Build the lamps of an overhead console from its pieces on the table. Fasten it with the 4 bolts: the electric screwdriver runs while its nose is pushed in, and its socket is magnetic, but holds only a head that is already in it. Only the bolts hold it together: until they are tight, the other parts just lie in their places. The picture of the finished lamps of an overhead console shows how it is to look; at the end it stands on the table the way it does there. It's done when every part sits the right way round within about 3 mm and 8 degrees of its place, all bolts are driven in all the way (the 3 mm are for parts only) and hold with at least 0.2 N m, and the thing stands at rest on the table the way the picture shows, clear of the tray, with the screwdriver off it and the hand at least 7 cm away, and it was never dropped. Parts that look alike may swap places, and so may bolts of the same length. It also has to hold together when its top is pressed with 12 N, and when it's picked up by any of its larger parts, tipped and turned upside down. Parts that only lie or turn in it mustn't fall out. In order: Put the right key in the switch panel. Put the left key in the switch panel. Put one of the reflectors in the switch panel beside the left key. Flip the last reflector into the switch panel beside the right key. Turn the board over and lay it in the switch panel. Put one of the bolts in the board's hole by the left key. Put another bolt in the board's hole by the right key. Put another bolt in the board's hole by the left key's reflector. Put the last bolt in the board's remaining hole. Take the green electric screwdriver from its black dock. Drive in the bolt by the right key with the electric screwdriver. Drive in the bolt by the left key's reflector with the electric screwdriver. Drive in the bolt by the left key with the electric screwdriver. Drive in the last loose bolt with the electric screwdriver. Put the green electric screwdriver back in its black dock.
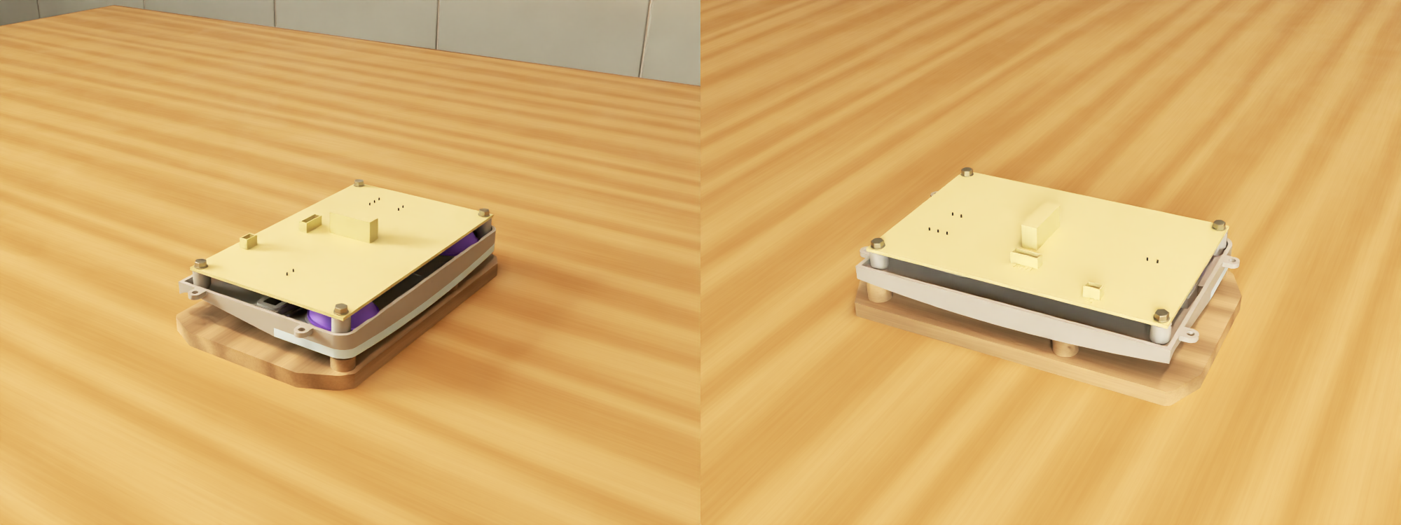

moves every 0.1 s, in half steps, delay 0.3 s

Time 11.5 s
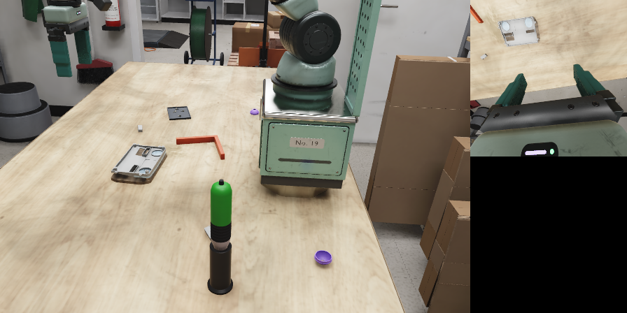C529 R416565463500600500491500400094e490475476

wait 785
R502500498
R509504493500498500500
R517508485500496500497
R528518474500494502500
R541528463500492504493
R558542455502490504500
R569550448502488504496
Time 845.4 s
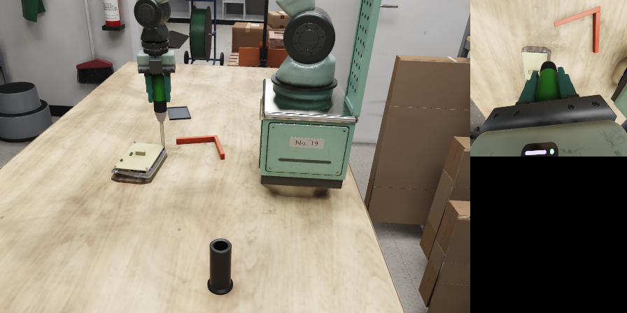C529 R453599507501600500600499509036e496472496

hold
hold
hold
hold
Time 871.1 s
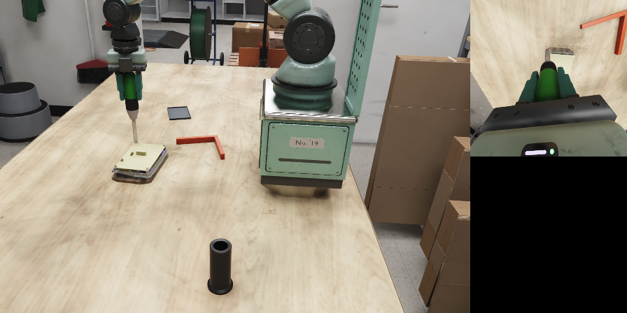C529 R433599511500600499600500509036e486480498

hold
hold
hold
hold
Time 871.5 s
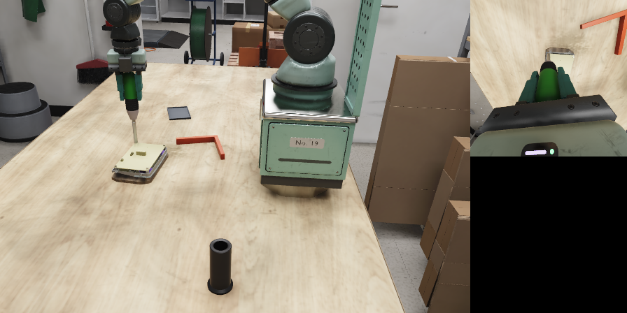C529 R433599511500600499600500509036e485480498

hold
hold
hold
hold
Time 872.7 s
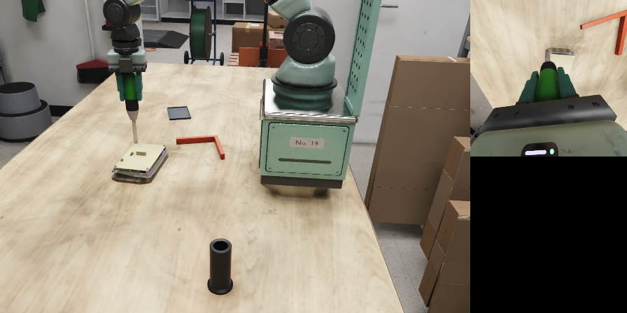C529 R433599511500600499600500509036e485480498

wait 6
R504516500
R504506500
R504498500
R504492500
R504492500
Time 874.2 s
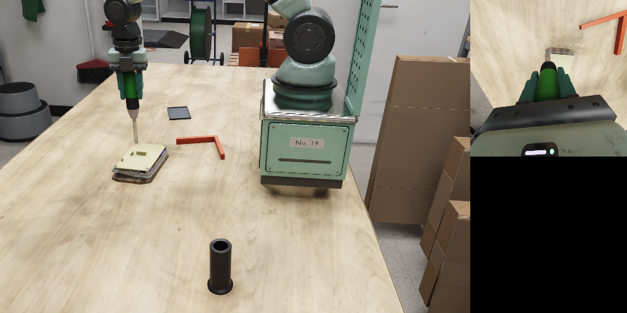C529 R433598511500600500600500509036e486479498

R500496500
hold
hold
hold
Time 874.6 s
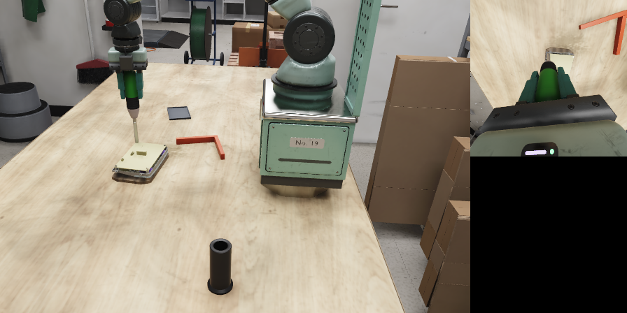C529 R433598511500600500600500509036e486479498

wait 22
R502498498502500502500
R507498493506500505500
R516498481513500507500
R523498468523500514500
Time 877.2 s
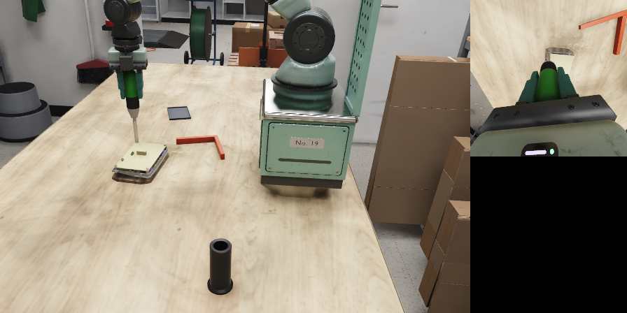C529 R433598511500600500600500509036e487479498

R528502460529500519500
R528504458528500521500
R528508460528500521500
R527512462527500518500
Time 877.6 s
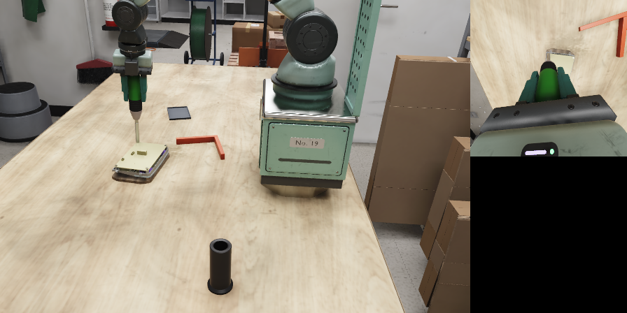C529 R437598507491599513599507509036e489476490

R523508470521500514500
R518500479515500511500
R509486489
R505472490
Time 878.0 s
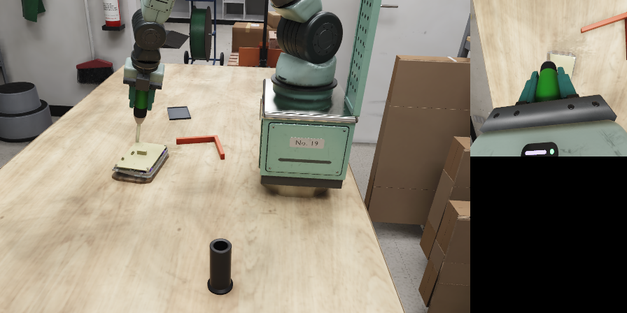C529 R442600500477592533597520512036e493477462

R502464482494500497500
R503466468485500493500
R504472450475500486500
R508474434469500481500
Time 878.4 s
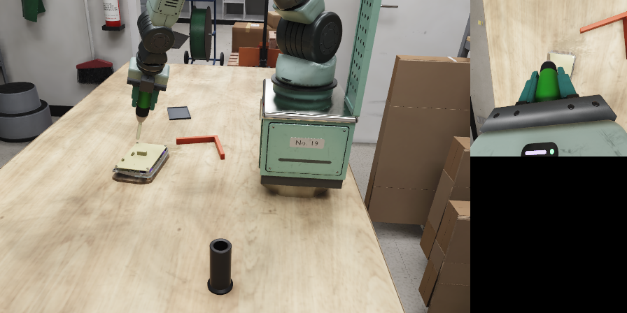C529 R444597497474589537597523513036e497478451

R510478427468500479500
R512480427468500477500
R514484435472498477500
R514488449478498480500
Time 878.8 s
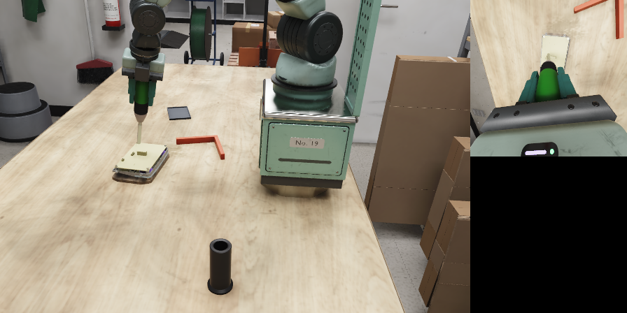C529 R445592486484597520599515509036e502470465

R511496465485500485500
R506502480493500491500
R503504492
hold
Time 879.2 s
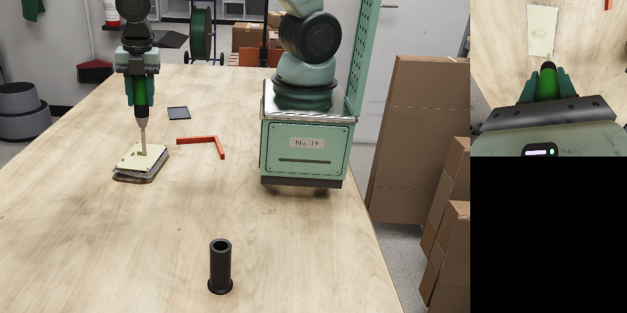C529 R448589474498600502600501508036e502468475

hold
hold
hold
hold
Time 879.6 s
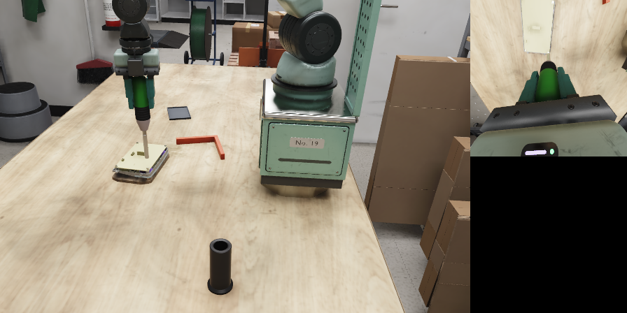C529 R448590472501600501600499508036e500469475

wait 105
R500500500
R498506500
R500512500
R500518500
R502520500498500500500
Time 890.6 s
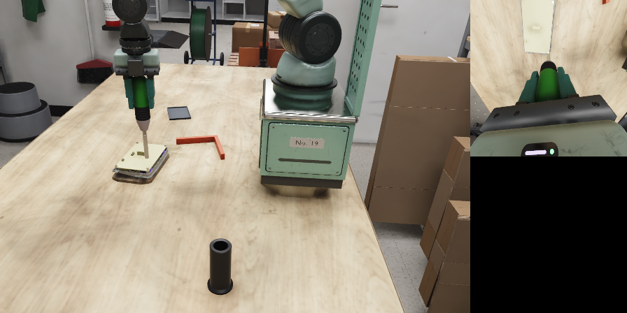C529 R448590472500600501600499508036e500469475

R502518500
R502512500
R500506500
R498504500
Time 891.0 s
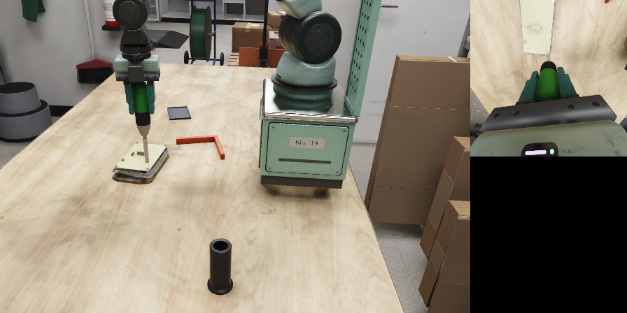C529 R448593472501600500600499508036e498470475

R500502500
hold
hold
R500498500
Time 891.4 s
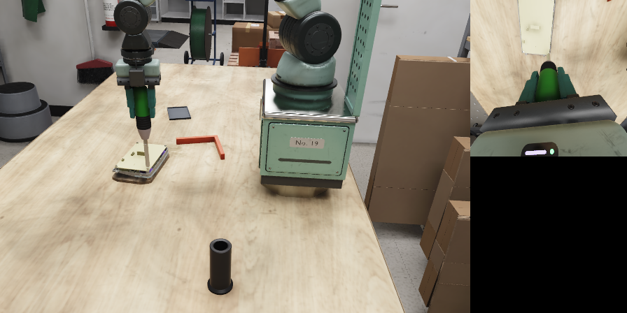C529 R448596472501600500600499508036e496471475

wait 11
R500498502500500502500
R500500502
R500502500
R500504500
R498504500
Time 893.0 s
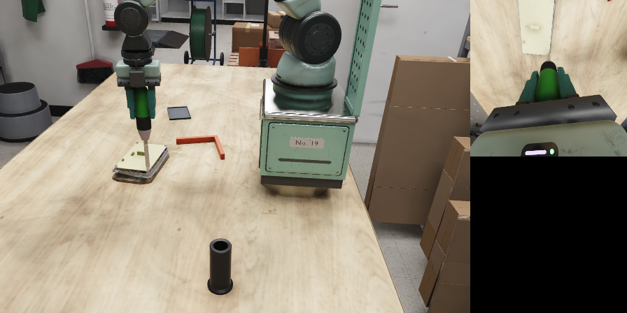C529 R448596472500600500600500508036e496471475

R498504500
R500498500
hold
hold
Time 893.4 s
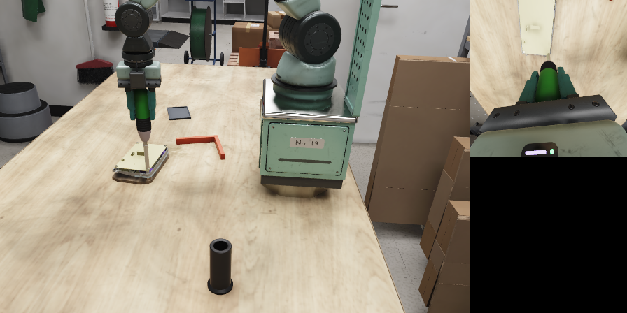C529 R448597472500600500600500508036e495472475

hold
hold
hold
hold
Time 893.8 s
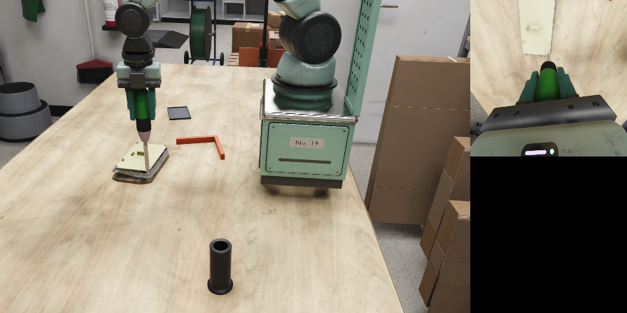C529 R448597472500600499600500508036e495472475

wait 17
R500502500
R498506500
R500508500
R500510500
R500512500
R500514500
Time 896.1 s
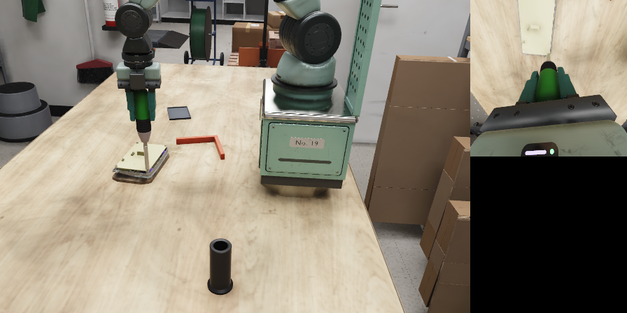C529 R448597472500600499600500508036e495472475

R500514500
R502518500
R500522500
R502524500
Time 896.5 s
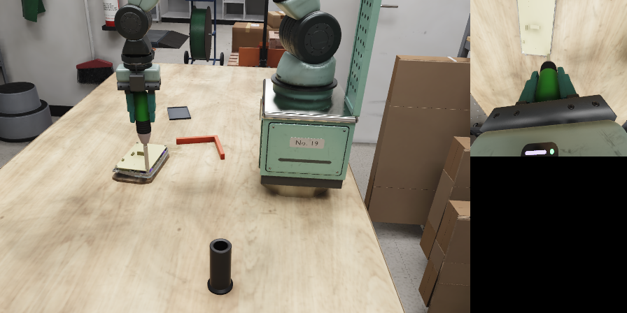C529 R448598472500600499600500508036e494473475

hold
R502526500
R502522500
hold
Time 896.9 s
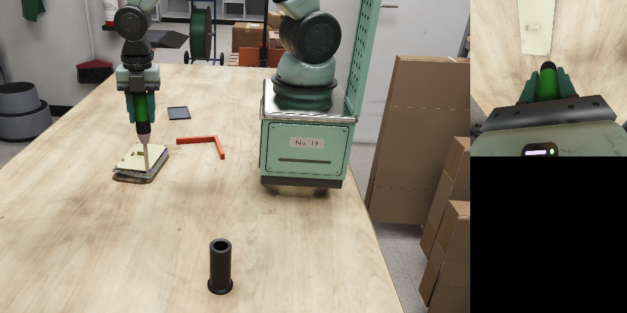C529 R448599472500600500600500508037e494473475

hold
R502522500
hold
R502524500
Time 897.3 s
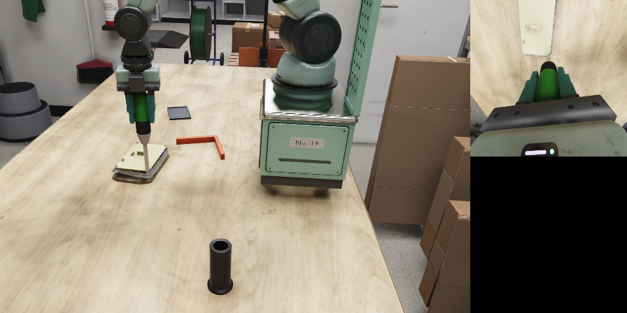C529 R448599472500600500600500508036e494473475

hold
hold
hold
R502524500
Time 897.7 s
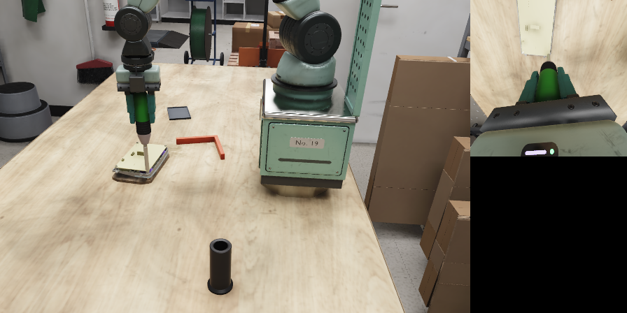C529 R448599472500600499600500508036e494473475

R504524500
hold
hold
hold
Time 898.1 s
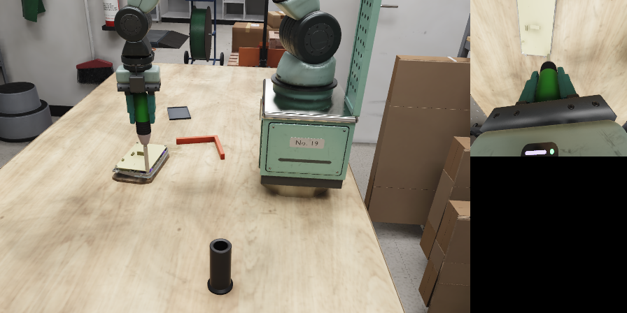C529 R448599472500600499600500508036e493473475

hold
hold
hold
hold
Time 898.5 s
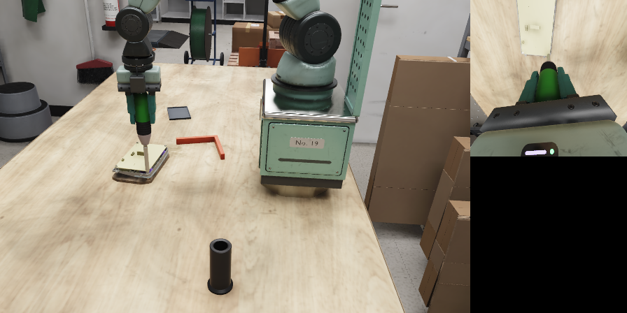C529 R448599472500600500600500508036e494473475

R502522500
hold
hold
hold
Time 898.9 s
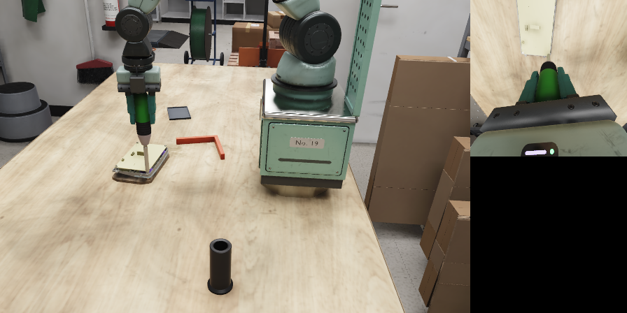C529 R448599472500600500600500508036e493473475

hold
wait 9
R502514500
R502506500
R502500500
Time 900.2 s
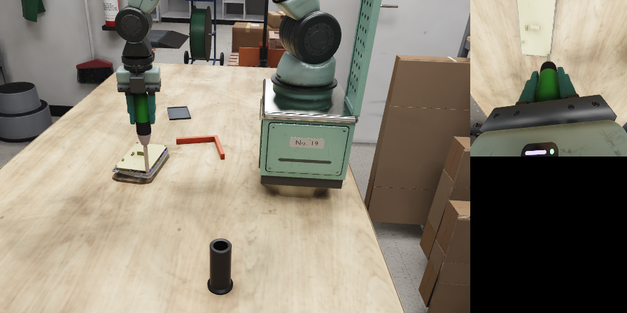C529 R448599472500600500600500508036e493473475

R502494502
R502494502
R502496500
hold
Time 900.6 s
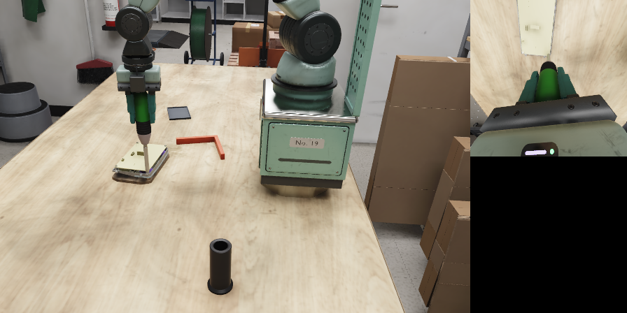C529 R448599472500600500600500508036e494473475

hold
hold
hold
hold
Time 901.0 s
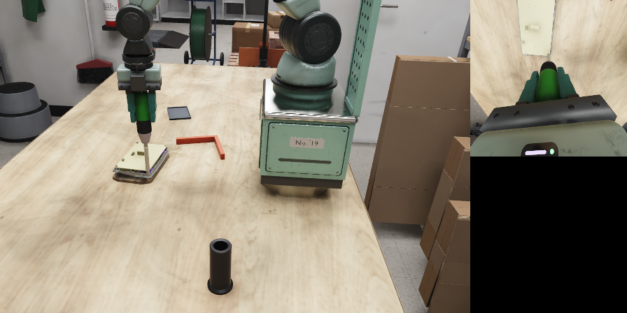C529 R448598472500600500600500508036e494472475

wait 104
R494498501498500496500
R484498503499500490500
R469498505498500480500
R457500508496500472500
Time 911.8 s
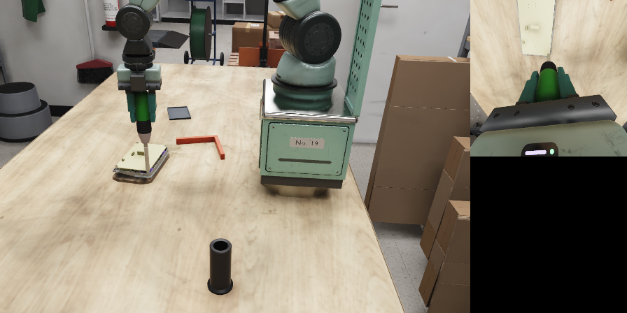C529 R448598472500600500600500508036e494472475

R453502510495502465500
R453506512493502463500
R457510510495500467500
R459514507495500469500
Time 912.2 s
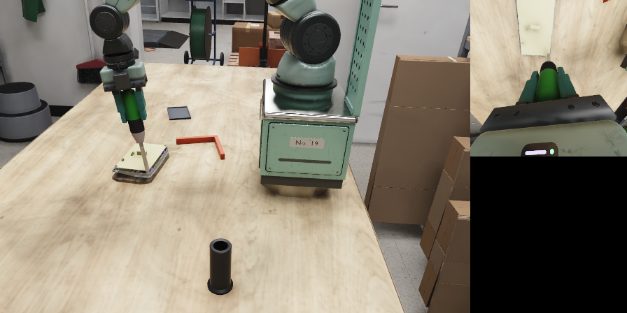C529 R442598473518598496598482508035e487478477

R467506505496500478500
R480494504497500486500
R488476497
R497466486502500498500
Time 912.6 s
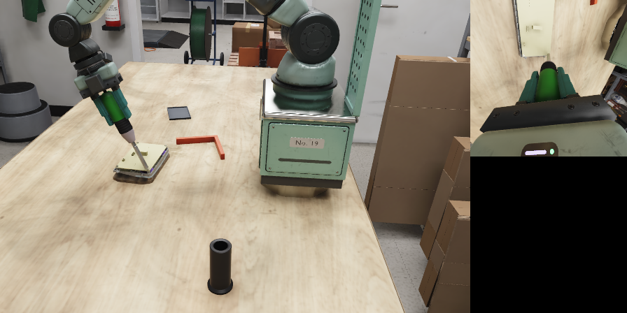C529 R433600475542591492591459509036e472493481

R506462458506500503500
R512466429510500505500e527472448
R516472405511500509500
R521476393513502511500
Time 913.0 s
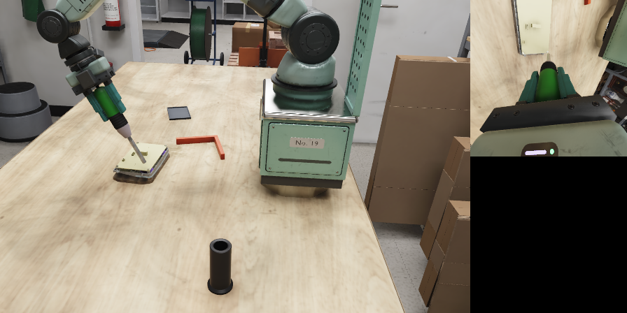C529 R431596474545589492589456509036e470496481

R527478392513502513500
R535478395511502513500
R543476393509502513500
R552474390509504515500
